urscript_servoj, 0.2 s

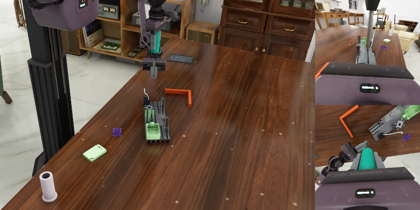R joints 112 -1 -108 91 -72 22 6, 428 71 294, 0 0 -100, -9 -100 1, 36. L joints 44 58 -104 95 25 34 -129, 423 80 137, 34 -93 -11, -94 -35 0, 2. Torso joints 801. Base. Camera 901 -1229 873, -27 79 -54, 93 35 4
servoj([1.9571, -0.0103, -1.8789, 1.5846, -1.2546, 0.3844, 0.1090]) # right
rq_move(171) # right
servoj([0.7610, 1.0117, -1.8127, 1.6651, 0.4292, 0.5862, -2.2473]) # left
rq_move(251) # left
set_torso([0.801])
set_base([0.000, 0.000, 0.0000])

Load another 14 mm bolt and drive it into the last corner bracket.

servoj([1.9587, -0.0104, -1.8784, 1.5882, -1.2528, 0.3773, 0.1123]) # right
rq_move(194) # right
servoj([0.7634, 1.0082, -1.8084, 1.6576, 0.4277, 0.5930, -2.2415]) # left
rq_move(254) # left
set_base([0.000, 0.000, -0.0001])
